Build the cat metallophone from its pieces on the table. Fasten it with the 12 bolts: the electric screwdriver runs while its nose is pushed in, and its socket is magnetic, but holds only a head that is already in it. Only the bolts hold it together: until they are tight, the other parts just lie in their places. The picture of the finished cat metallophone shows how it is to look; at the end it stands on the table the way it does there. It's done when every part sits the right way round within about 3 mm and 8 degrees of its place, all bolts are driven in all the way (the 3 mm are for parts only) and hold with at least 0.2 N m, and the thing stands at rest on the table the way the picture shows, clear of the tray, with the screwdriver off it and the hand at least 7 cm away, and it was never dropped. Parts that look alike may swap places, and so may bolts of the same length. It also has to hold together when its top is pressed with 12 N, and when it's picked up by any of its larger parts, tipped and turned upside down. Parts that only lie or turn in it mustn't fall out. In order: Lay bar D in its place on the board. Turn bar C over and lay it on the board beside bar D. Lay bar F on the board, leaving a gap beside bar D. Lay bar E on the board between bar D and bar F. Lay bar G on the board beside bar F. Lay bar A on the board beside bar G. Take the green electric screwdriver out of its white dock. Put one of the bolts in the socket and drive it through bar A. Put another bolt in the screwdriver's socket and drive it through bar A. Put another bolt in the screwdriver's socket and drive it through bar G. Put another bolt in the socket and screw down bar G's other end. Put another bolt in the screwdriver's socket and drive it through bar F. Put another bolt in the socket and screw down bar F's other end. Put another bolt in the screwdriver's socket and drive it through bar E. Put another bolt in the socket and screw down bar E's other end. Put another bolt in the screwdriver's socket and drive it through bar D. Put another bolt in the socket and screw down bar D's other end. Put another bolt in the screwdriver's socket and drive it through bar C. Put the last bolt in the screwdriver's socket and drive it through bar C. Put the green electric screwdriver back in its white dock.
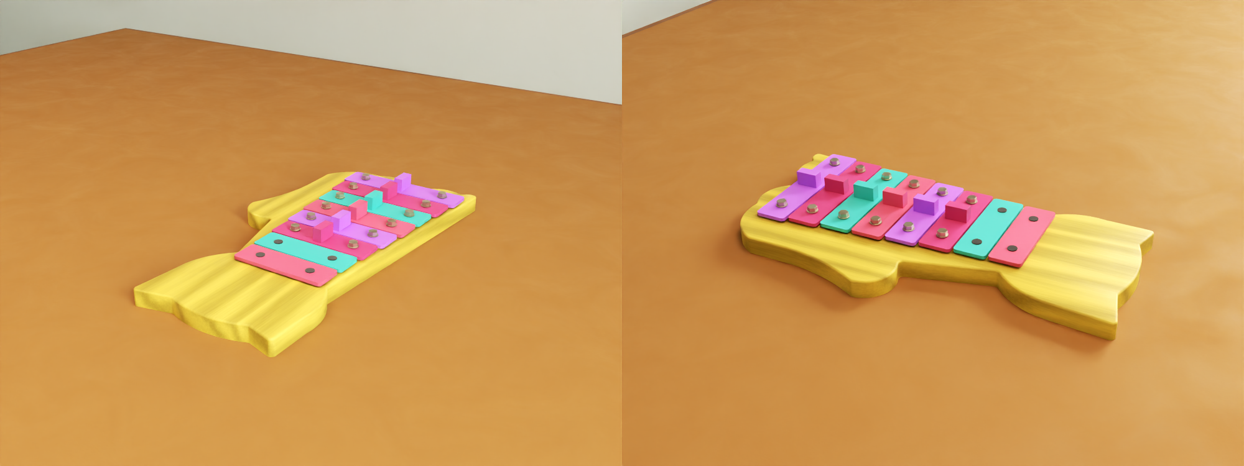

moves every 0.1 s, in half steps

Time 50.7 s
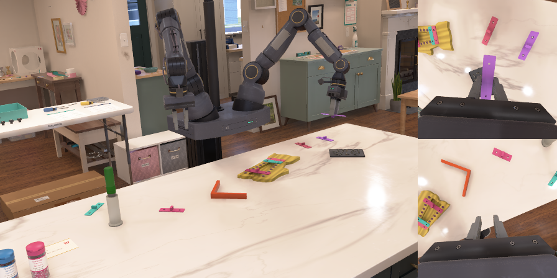C516 R466609665500600501402500480027e456511732 L632630762475593472561538569025e608521820

R553498533510532500500 L413462448475510523500
R571496544516542500500 L411462448475510525500
R581494552522548499500 L415462452475508525500
R587494558526550495500 L415462452473508527500
R591494560532548493500 L413462450471508529500
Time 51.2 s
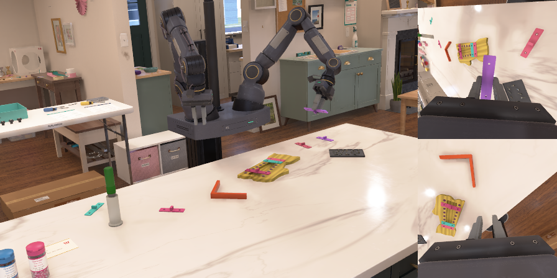C516 R485608677504598517402501520022e461511731 L609620747452575455555566552025e608521823

R591496558536546489500 L413466450471508531500
R597498556538544483500 L411468448471508533500
R597498554539540479500 L413468452471508533500
R599496556541538475500 L413468452469508535500
R597494556543536469500 L413466452469508537500
